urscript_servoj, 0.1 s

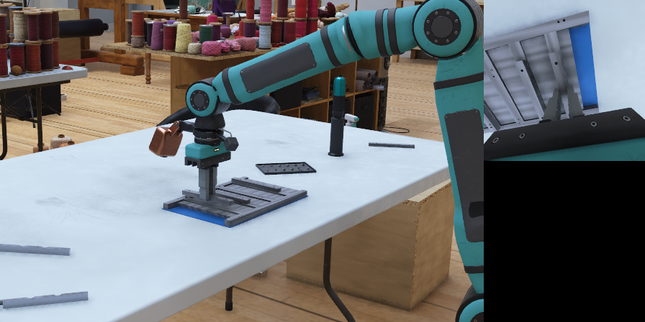R joints -9 9 106 0 64 12, 716 101 41, -1 1 -100, 6 100 0, 13. Base. Camera -322 1526 572, 54 -81 -25, -83 -56 2
servoj([-0.1509, 0.1658, 1.8431, 0.0071, 1.1245, 0.2066])
rq_move(224)
set_base([0.000, 0.000, 0.0000])

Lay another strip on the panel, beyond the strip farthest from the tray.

servoj([-0.1513, 0.1648, 1.8546, 0.0041, 1.1030, 0.2081])
rq_move(254)
